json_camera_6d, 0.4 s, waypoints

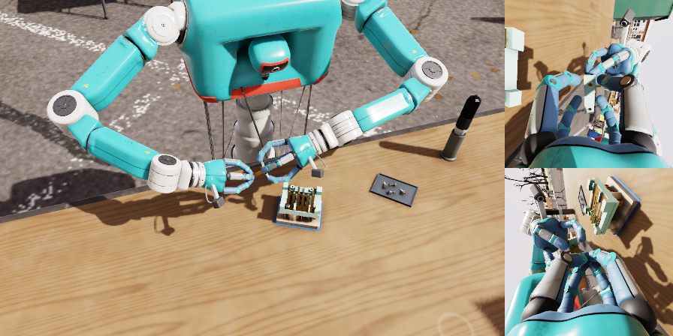R -8 23 1082, 89 5 46, -46 2 89, 0, tips 0 -5 122, 5 0 122, 0 6 122, -6 0 122. L 34 0 1085, -89 45 10, -7 9 -99, 36, tips 0 25 123, 25 0 123, 0 -25 123, -25 0 123. Base. Camera 922, 1 -69 -72
{"right": {"position": [-0.008, 0.023, 1.082], "rotation": [-0.034, 0.999, -0.038, -0.464, 0.018, 0.886], "gripper": 0.000, "thumb": [0.000, -0.005, 0.122], "index": [0.005, 0.000, 0.122], "middle": [0.000, 0.006, 0.122], "ring": [-0.006, 0.000, 0.122]}, "left": {"position": [0.034, 0.000, 1.085], "rotation": [0.459, 0.887, 0.052, -0.067, 0.093, -0.993], "gripper": 0.036, "thumb": [0.000, 0.025, 0.123], "index": [0.025, 0.000, 0.123], "middle": [0.000, -0.025, 0.123], "ring": [-0.025, 0.000, 0.123]}, "base": [0.000, 0.000, 0.000]}

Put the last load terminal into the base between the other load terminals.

{"right": {"position": [-0.008, 0.023, 1.082], "rotation": [-0.033, 0.999, -0.038, -0.464, 0.018, 0.886], "gripper": 0.000, "thumb": [0.000, 0.018, 0.103], "index": [-0.020, -0.005, 0.103], "middle": [0.001, -0.020, 0.100], "ring": [0.026, -0.004, 0.092]}, "left": {"position": [0.033, 0.000, 1.084], "rotation": [0.459, 0.887, 0.052, -0.067, 0.092, -0.993], "gripper": 0.036, "thumb": [0.000, 0.025, 0.123], "index": [0.025, 0.000, 0.123], "middle": [0.000, -0.024, 0.123], "ring": [-0.025, 0.000, 0.123]}, "base": [0.000, 0.000, 0.000]}
